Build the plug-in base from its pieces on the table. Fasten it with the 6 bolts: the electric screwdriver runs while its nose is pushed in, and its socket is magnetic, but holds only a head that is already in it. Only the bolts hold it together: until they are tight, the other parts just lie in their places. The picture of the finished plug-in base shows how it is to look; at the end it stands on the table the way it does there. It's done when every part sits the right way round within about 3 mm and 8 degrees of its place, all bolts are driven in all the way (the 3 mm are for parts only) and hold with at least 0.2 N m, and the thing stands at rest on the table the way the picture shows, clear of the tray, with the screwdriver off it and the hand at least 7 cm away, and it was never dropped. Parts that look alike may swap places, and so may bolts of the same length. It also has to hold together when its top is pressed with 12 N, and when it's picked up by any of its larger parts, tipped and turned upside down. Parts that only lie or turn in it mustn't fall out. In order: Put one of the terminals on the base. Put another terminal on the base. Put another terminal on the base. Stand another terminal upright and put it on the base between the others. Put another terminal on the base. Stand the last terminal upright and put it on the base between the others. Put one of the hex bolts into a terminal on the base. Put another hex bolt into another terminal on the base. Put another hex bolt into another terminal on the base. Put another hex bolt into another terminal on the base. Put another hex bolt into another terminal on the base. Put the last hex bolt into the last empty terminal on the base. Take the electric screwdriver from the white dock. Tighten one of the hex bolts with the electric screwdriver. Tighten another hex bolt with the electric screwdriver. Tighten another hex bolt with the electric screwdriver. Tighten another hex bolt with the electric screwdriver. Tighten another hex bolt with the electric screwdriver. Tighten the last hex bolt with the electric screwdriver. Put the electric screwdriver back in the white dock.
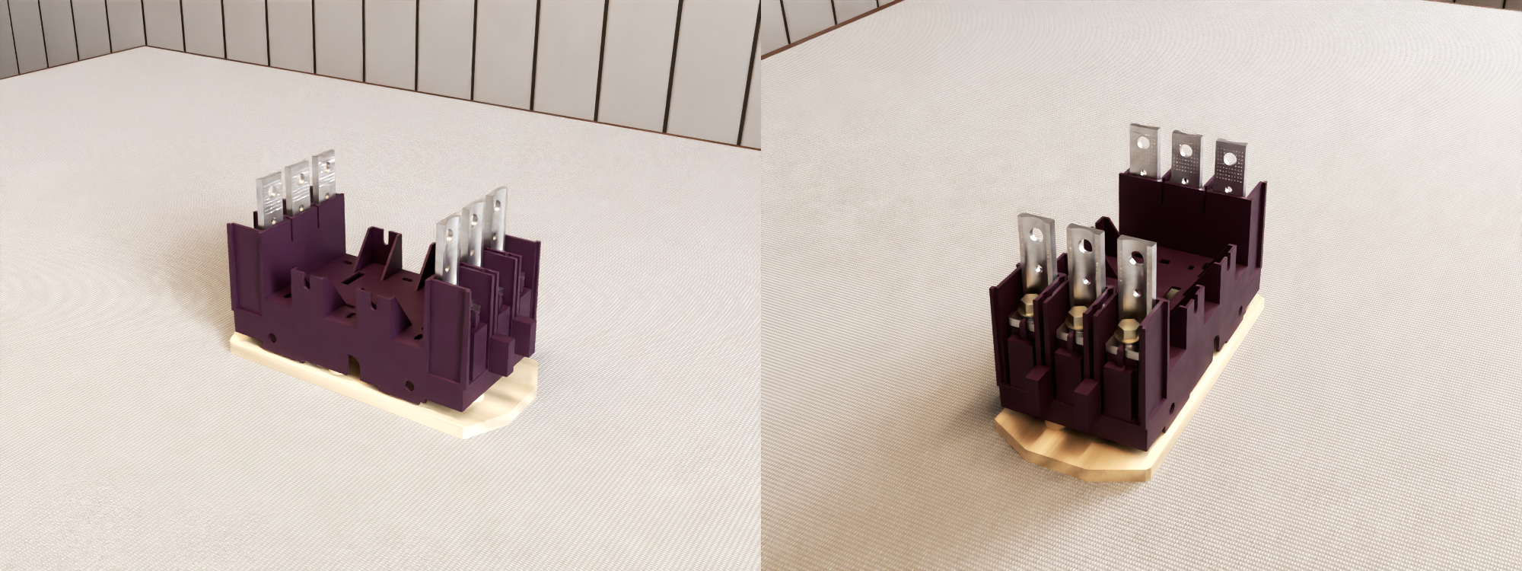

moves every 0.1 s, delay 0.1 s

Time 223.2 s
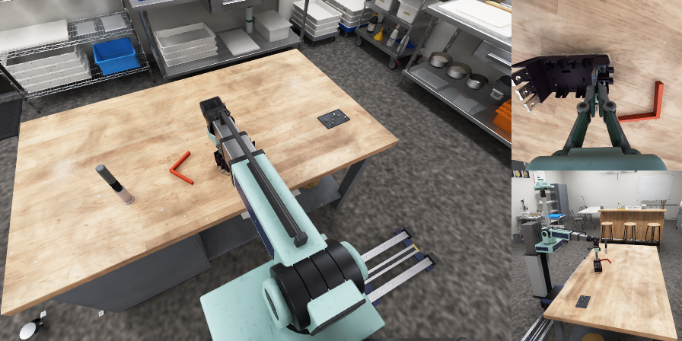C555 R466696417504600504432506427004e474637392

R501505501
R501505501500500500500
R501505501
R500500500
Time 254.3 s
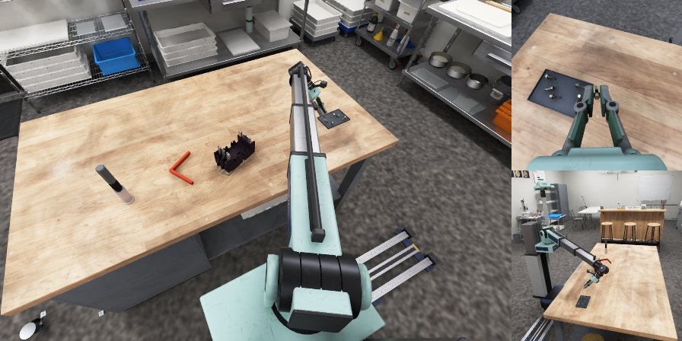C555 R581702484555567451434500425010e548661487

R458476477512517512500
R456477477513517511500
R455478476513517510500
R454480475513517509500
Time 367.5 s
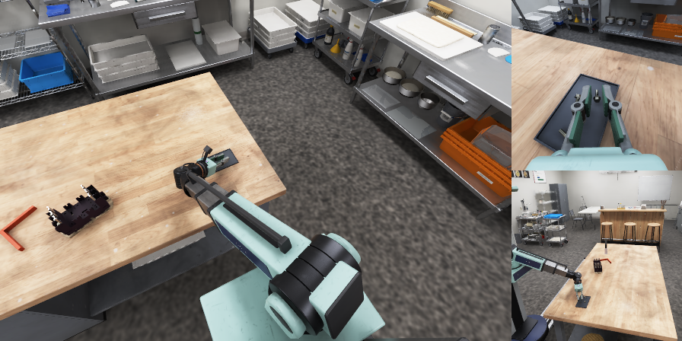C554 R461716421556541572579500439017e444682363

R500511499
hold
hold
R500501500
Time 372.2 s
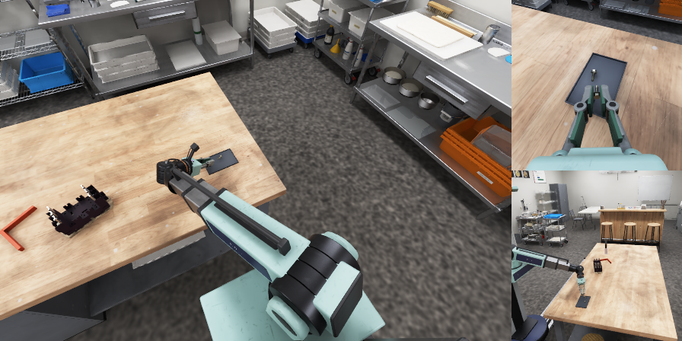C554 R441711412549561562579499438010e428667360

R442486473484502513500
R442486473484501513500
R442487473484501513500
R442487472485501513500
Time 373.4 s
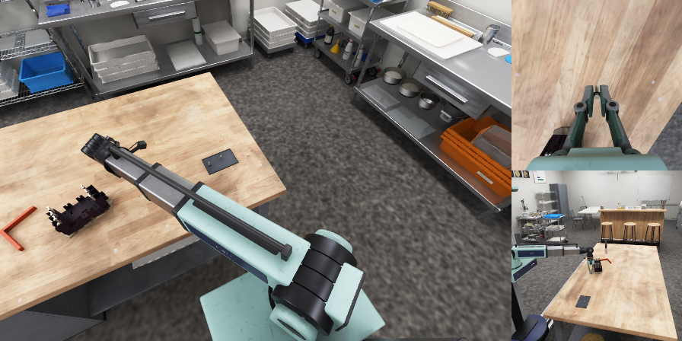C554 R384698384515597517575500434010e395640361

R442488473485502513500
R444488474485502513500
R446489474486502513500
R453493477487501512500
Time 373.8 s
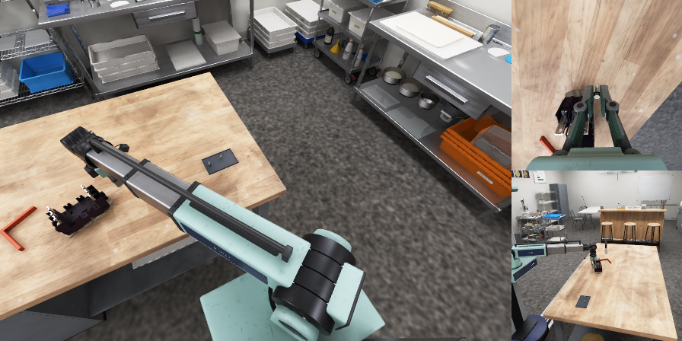C554 R364693375500600500574500433010e384635362

R461499482490501510500
R473506488493501507500
R485511493496501504500
R493512497
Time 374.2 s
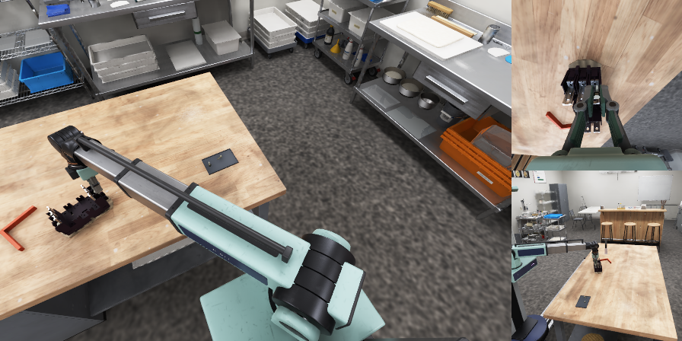C554 R349692368488598487573500432010e377634362

R498511499499500501500
hold
hold
hold
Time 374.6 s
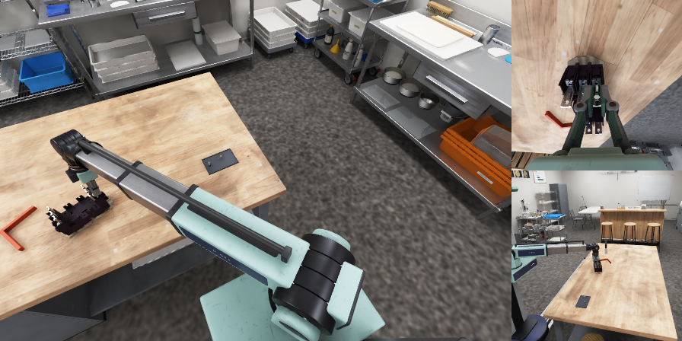C554 R347696367486598485573500432010e376638363

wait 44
R500501500
R499502499
R498504499500500501500
R497506498
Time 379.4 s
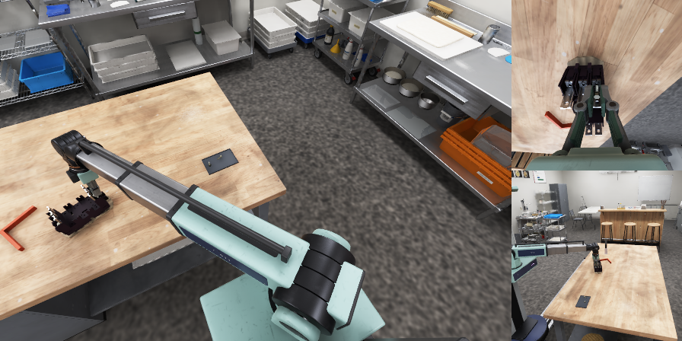C554 R347696367486598485573500432010e376639362

R498506498
R499506498
R499505499501500500500
R500504499
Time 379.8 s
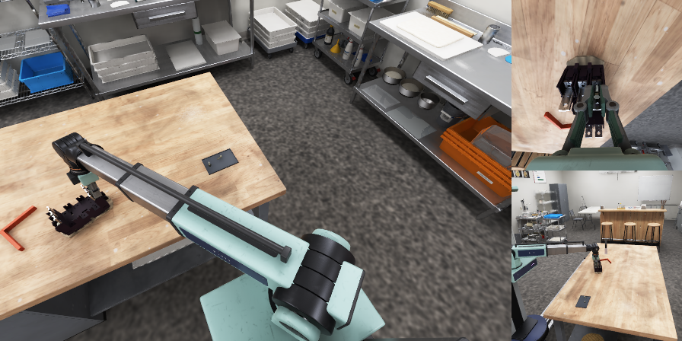C554 R347698366485598485573501432010e376640362

R499503499
hold
hold
R500500499
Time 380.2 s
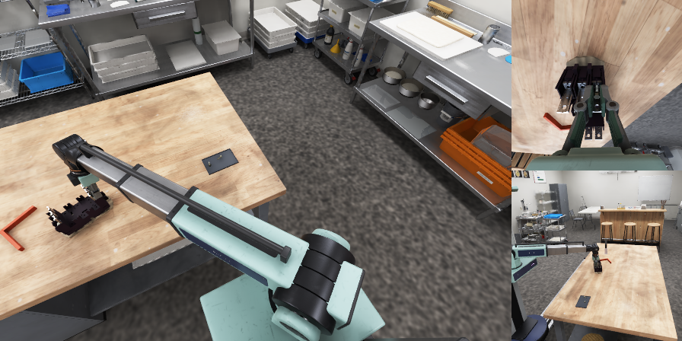C554 R346699366485598486573501432010e376641361

R501500499
R502500500
hold
R501500501
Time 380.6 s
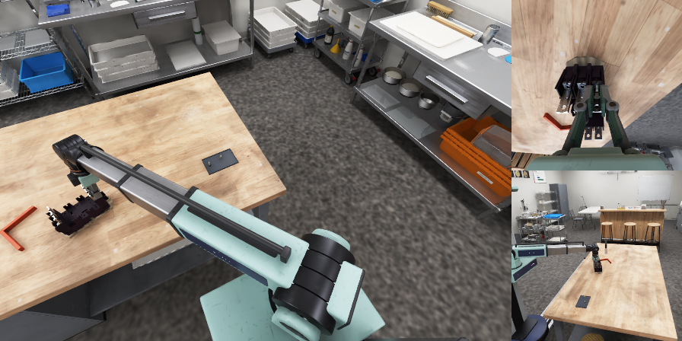C554 R347699366485598486573501432010e376641361

hold
R500500502
R499500501
hold
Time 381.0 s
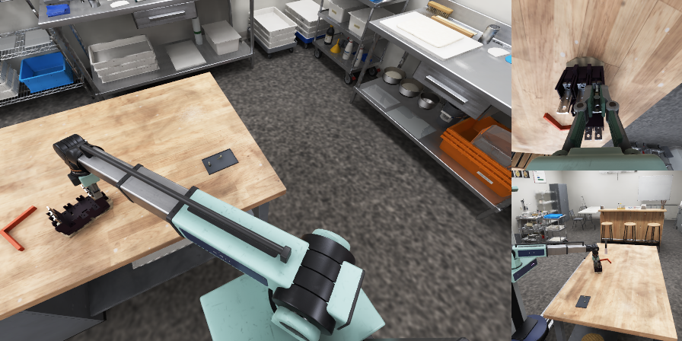C554 R347699366485598486573501432010e376641362

R498500500
hold
R499500499
hold
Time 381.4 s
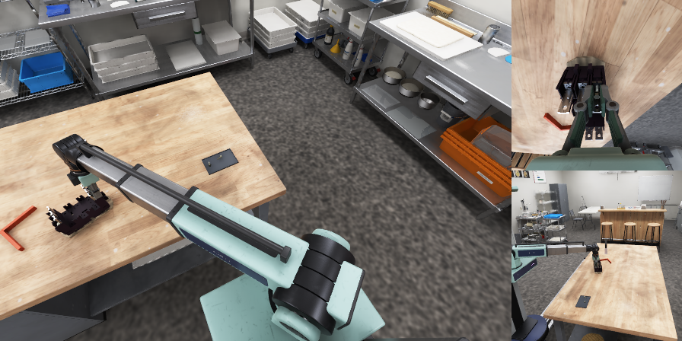C554 R346699367485598486573501432010e376641362

hold
R500501499
hold
R501501500
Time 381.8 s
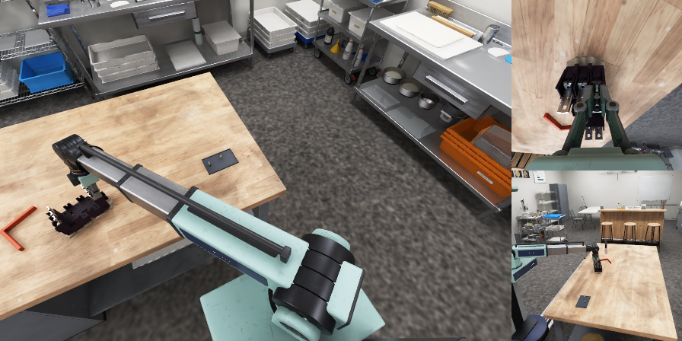C554 R346699366485598486573501432010e376641361

R501501500
hold
R501501501
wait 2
R500501500
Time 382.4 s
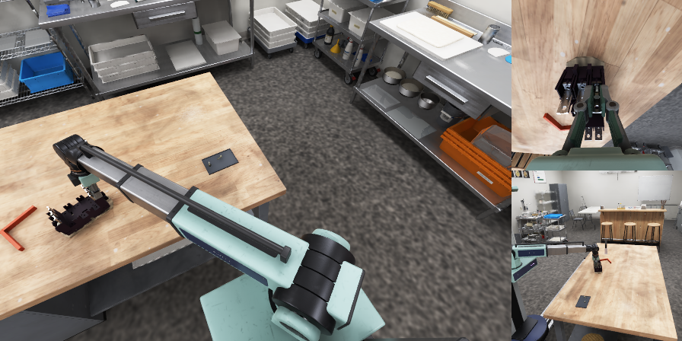C554 R347700366485598486573501432010e376641362

hold
hold
hold
hold
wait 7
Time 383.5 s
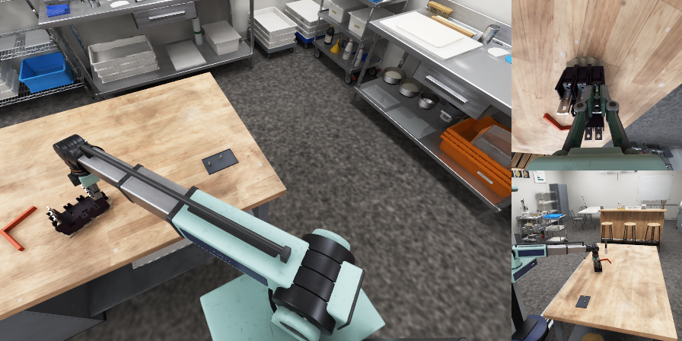C554 R347700366485598486573501432010e376641362

hold
hold
hold
hold
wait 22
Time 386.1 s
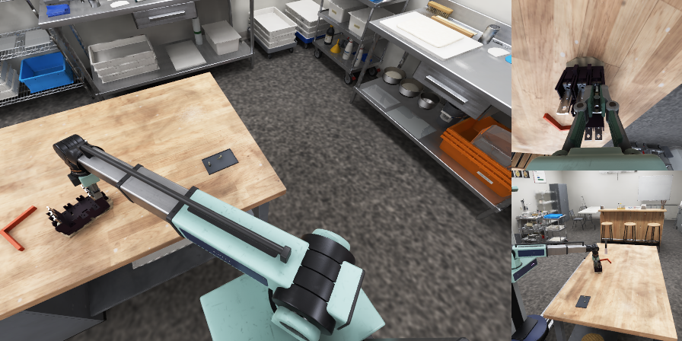C554 R347700366485598486573501432010e376641362

hold
hold
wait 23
R500501500500499500515
R500501500500499500510
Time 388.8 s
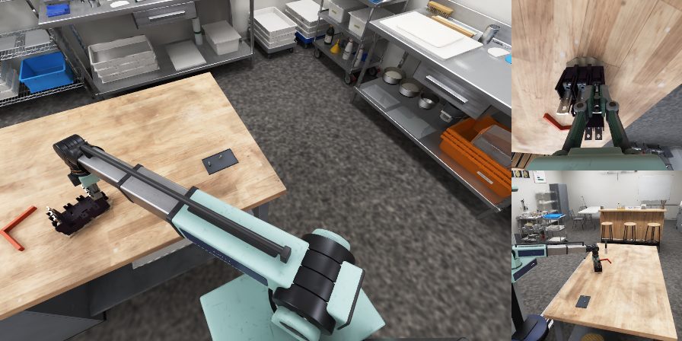C554 R347700366485598486573501432010e376641362

hold
hold
hold
hold
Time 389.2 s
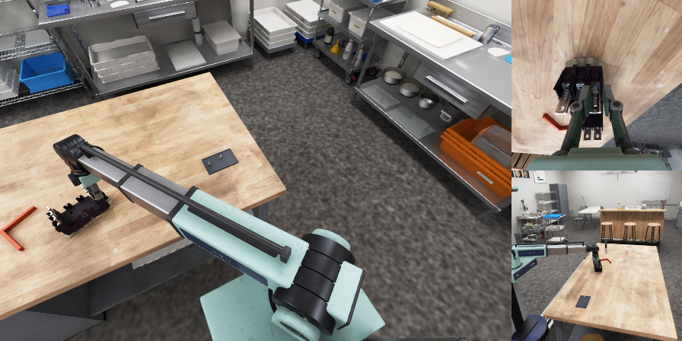C554 R347700366486598486574501432021e376641362

hold
R499500501
R499497501
R499493501
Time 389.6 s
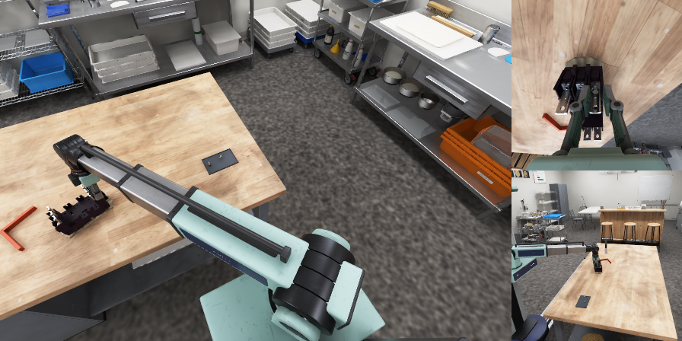C554 R347700366486598486574501432021e376641362

R500488501
R503484502
R506484504501499499500
R513487507504496497500
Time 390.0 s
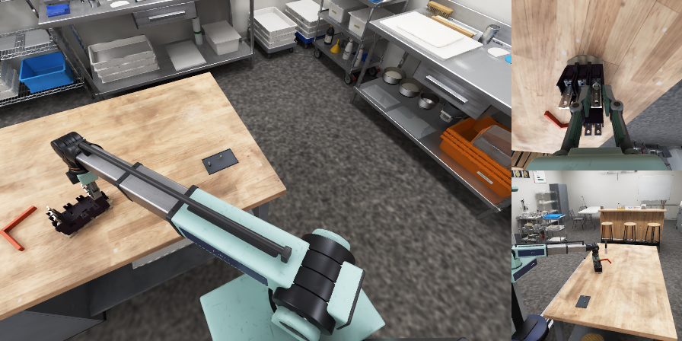C554 R347695367486598486574501432020e377637362

R521492511507494494500
R530499515510491492500
R538505519512489490500
R543508521514487490500
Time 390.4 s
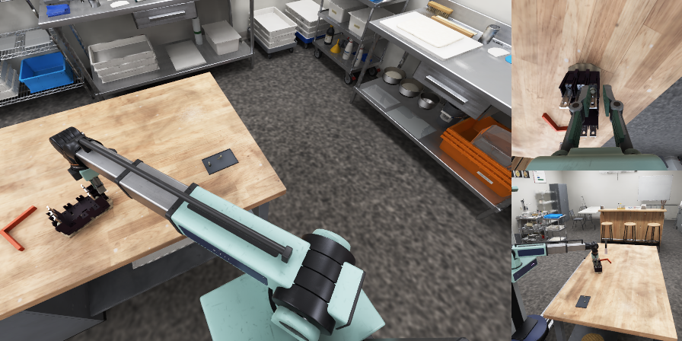C554 R353693370492599492578502437020e379635362

R546509522515486489500
R546509522516485490500
R546510522517486490500
R547510522518486491500
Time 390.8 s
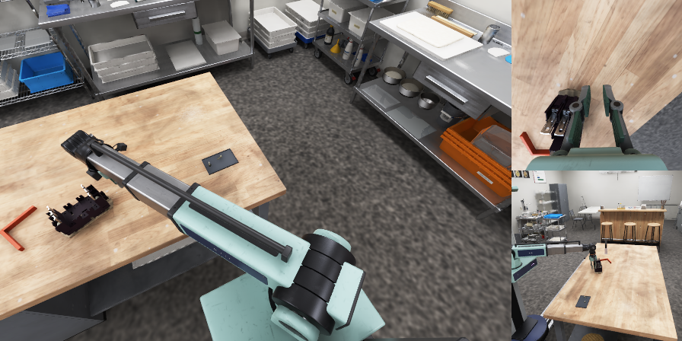C554 R369696377504600509587501451020e387637359

R547511522518486492500
R548511522518485493500
R548510523518486494500
R548510522518486494500
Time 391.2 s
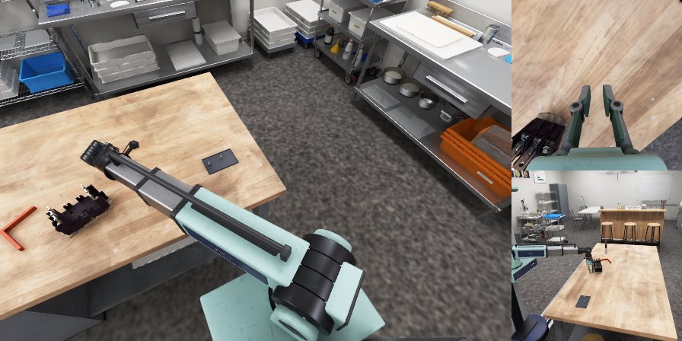C554 R385699385510595530594501467020e400642354

R547510522519486495500
R547511521519486496500
R548511522519486497497
R549511523519486498500
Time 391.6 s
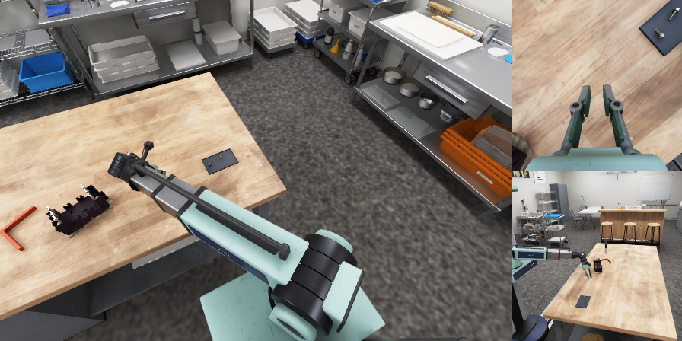C554 R401703393508585552599500484020e416650349

R549511523519485499500
R549511523520485500500
R548511522520486500500
R549511522520486501500
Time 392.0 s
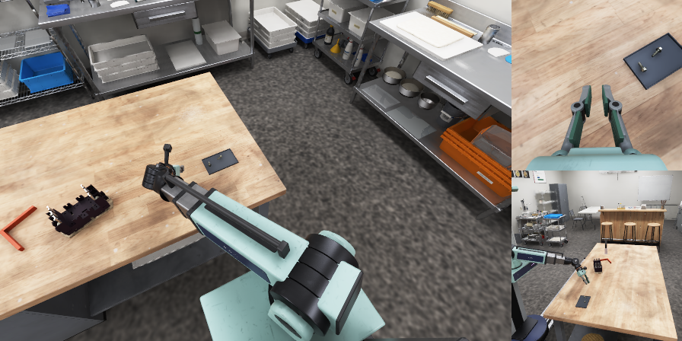C554 R418707401499571570600500501017e437659346

R548511522519486502500
R545511521517487503500
R541511519515488503500
R533511515512490503500
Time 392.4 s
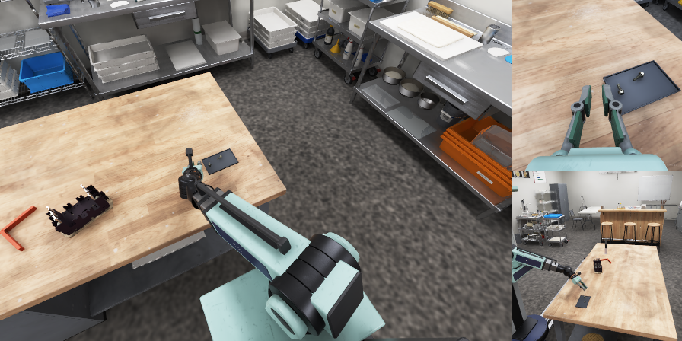C554 R436711410483551584598500520017e463672345

R526510511510492502500
R516508507506495501500
R509506504
R503504502501499500500
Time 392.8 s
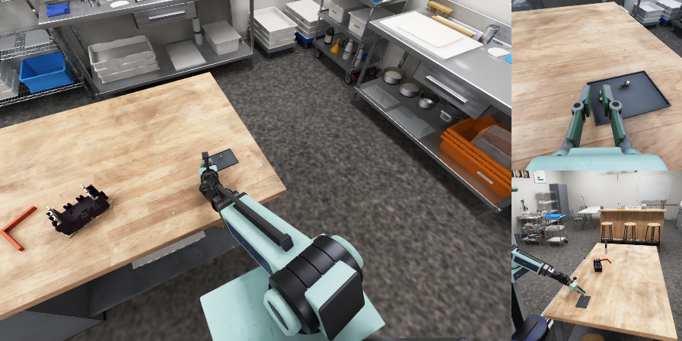C554 R445714413474542587596500528017e472678347

hold
R500500500
hold
hold
hold
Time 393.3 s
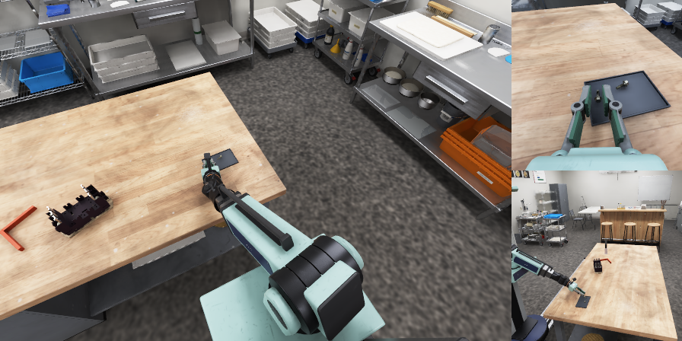C554 R445715414474541587596500529017e473679347

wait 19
R500501500
R500503500
R500507500
R501511501
R501513501500501500500
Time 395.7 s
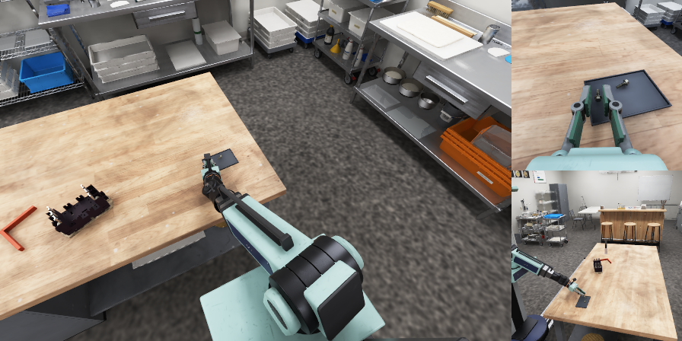C554 R445716414474541587596500529017e472679347

R501512501
R500509500
hold
hold
